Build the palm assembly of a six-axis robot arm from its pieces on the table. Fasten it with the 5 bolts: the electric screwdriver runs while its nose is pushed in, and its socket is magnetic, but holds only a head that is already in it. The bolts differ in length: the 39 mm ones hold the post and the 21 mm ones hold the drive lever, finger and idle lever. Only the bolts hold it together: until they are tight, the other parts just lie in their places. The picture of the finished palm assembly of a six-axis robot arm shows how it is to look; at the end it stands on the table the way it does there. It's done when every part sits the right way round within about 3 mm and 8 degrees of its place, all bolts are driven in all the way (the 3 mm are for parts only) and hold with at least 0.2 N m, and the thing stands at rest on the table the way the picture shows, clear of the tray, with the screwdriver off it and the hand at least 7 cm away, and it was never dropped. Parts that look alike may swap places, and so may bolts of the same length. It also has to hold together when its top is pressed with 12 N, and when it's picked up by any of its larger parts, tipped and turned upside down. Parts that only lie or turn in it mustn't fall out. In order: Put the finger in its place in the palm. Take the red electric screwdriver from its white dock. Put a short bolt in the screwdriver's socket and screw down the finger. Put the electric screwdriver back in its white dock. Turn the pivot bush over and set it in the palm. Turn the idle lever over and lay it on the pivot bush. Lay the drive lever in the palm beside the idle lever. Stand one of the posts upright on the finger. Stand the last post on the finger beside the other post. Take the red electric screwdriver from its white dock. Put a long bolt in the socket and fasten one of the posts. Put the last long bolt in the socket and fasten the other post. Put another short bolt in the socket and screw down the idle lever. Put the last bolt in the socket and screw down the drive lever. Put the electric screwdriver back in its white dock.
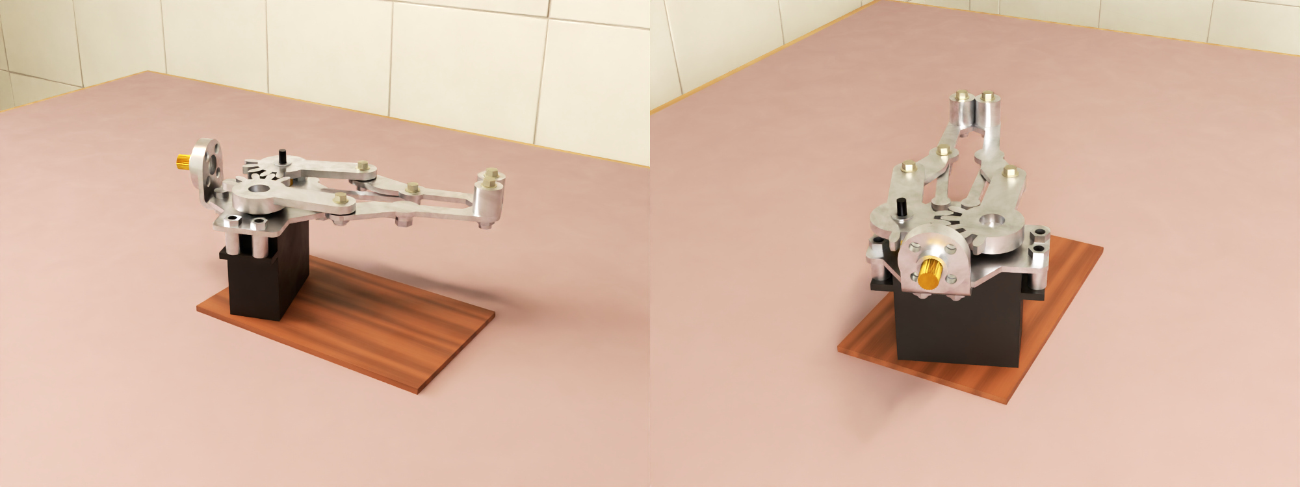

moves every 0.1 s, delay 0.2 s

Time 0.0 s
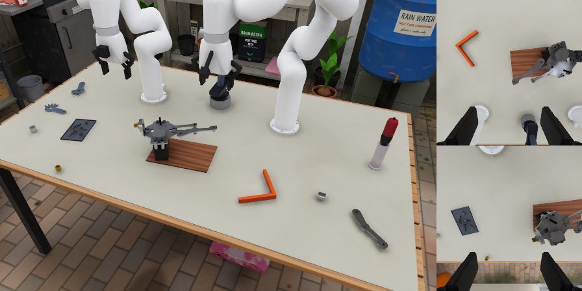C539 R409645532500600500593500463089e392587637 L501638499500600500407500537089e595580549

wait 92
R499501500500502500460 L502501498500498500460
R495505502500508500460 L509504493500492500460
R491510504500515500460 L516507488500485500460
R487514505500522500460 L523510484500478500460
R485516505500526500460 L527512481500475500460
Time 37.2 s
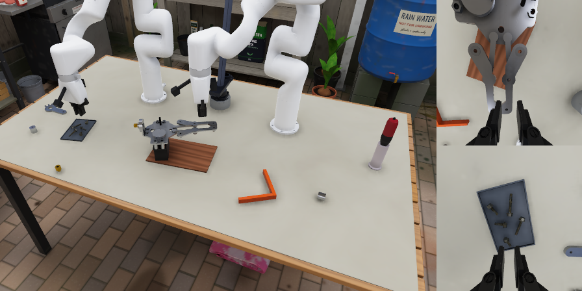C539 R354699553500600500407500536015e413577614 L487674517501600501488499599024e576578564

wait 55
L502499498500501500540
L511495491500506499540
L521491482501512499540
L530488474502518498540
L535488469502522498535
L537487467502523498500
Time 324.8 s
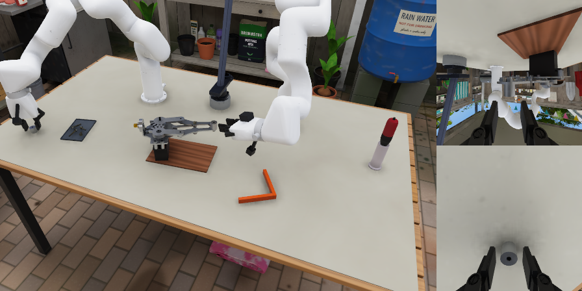C539 R304712541500600500401500485042e386597578 L509679500429534562435500424035e565580534

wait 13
R500500500499500500460
R500500500499500500460
R500500500500500500460
R500500499500500500460
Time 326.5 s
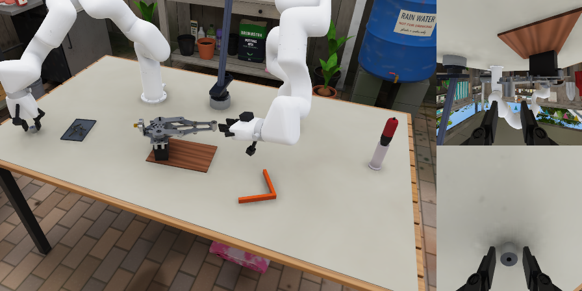C539 R304712541500600499401500485042e386597578 L509679500429534562434500424035e565580534

hold
hold
hold
hold
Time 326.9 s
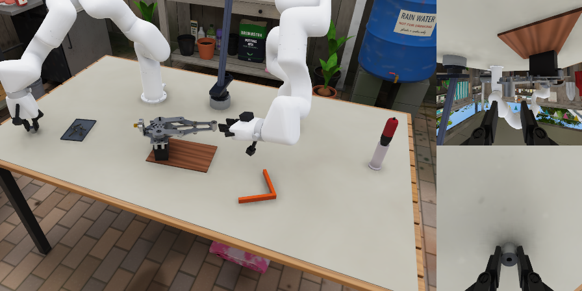C539 R304712541500600499401500485024e386597578 L509679500429534562434500424035e565580534

hold
hold
hold
hold
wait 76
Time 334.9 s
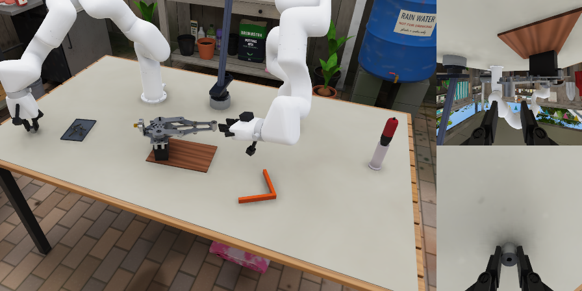C539 R304712541500600499401500485024e386597578 L509679500429534562434500424035e565580534

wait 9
R500499500 L501500500500500499530
R500492501 L511499500500499495500
R501483501 L524497499500498490500
R504473499 L538495496500497485500
R512470498 L547493496501498481500
R524470496 L552492496501497479500
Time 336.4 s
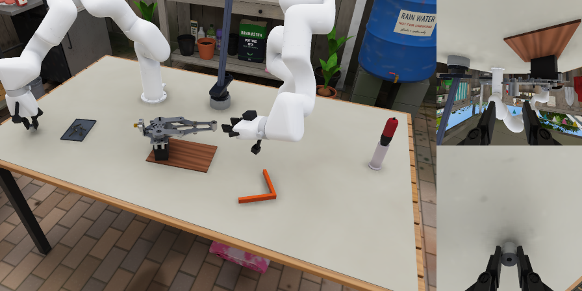C539 R304707541500600499401500485024e389594580 L517678500432541560436507423052e573578540

R535471494 L555492497501497478500
R541472494501500500500 L555493495501497477500
R542472497501501500500 L555493493501498476500
R542471496 L555493492500496477500
